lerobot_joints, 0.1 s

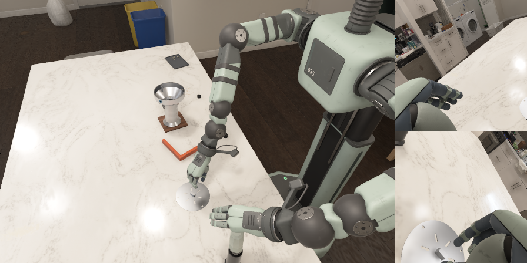R joints 99 -8 36 77 16 13 -32, 553 69 827, 1 1 -100, 84 55 1, 14, tips 13 21 105, 13 58 105, 5 37 63, -8 34 55. L joints 140 57 9 94 -6 -29 -51, 544 314 1025, -1 -46 -89, -92 36 -17, 81, tips 13 9 104, 18 -86 105, 4 -88 105, -10 -88 102. Torso joints 771. Base. Camera 717 591 1613, -21 -68 -70, -95 30 -1
{"right_j1.pos": 99.0, "right_j2.pos": -7.6, "right_j3.pos": 36.2, "right_j4.pos": 76.9, "right_j5.pos": 16.3, "right_j6.pos": 13.1, "right_j7.pos": -32.1, "right_grip.pos": 17, "right_thumb_x.pos": 12.7, "right_thumb_y.pos": 20.9, "right_thumb_z.pos": 104.7, "right_index_x.pos": 12.8, "right_index_y.pos": 57.6, "right_index_z.pos": 105.4, "right_middle_x.pos": 5.4, "right_middle_y.pos": 36.5, "right_middle_z.pos": 62.6, "right_ring_x.pos": -8.2, "right_ring_y.pos": 33.9, "right_ring_z.pos": 55.4, "left_j1.pos": 139.7, "left_j2.pos": 56.7, "left_j3.pos": 9.3, "left_j4.pos": 93.5, "left_j5.pos": -5.8, "left_j6.pos": -29.3, "left_j7.pos": -50.9, "left_grip.pos": 100, "left_thumb_x.pos": 12.8, "left_thumb_y.pos": 9.1, "left_thumb_z.pos": 103.7, "left_index_x.pos": 17.5, "left_index_y.pos": -86.0, "left_index_z.pos": 105.3, "left_middle_x.pos": 3.5, "left_middle_y.pos": -87.7, "left_middle_z.pos": 105.4, "left_ring_x.pos": -10.3, "left_ring_y.pos": -87.9, "left_ring_z.pos": 102.5, "t1.pos": 771.1, "forward.pos": 0.0, "left.pos": 0.0, "turn_left.pos": 0.0}

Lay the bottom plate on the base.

{"right_j1.pos": 99.6, "right_j2.pos": -7.4, "right_j3.pos": 36.4, "right_j4.pos": 78.4, "right_j5.pos": 16.5, "right_j6.pos": 14.1, "right_j7.pos": -31.8, "right_grip.pos": 16, "right_thumb_x.pos": 12.9, "right_thumb_y.pos": 21.4, "right_thumb_z.pos": 104.2, "right_index_x.pos": 13.1, "right_index_y.pos": 57.4, "right_index_z.pos": 105.5, "right_middle_x.pos": 5.4, "right_middle_y.pos": 36.5, "right_middle_z.pos": 62.7, "right_ring_x.pos": -8.2, "right_ring_y.pos": 34.0, "right_ring_z.pos": 56.0, "left_j1.pos": 141.4, "left_j2.pos": 57.3, "left_j3.pos": 8.4, "left_j4.pos": 94.8, "left_j5.pos": -5.3, "left_j6.pos": -28.9, "left_j7.pos": -51.4, "left_grip.pos": 100, "left_thumb_x.pos": 13.1, "left_thumb_y.pos": 9.8, "left_thumb_z.pos": 103.2, "left_index_x.pos": 17.6, "left_index_y.pos": -88.1, "left_index_z.pos": 105.2, "left_middle_x.pos": 3.5, "left_middle_y.pos": -87.5, "left_middle_z.pos": 105.4, "left_ring_x.pos": -10.4, "left_ring_y.pos": -87.9, "left_ring_z.pos": 102.5, "t1.pos": 771.1, "forward.pos": 23.6, "left.pos": 2.8, "turn_left.pos": 0.0}
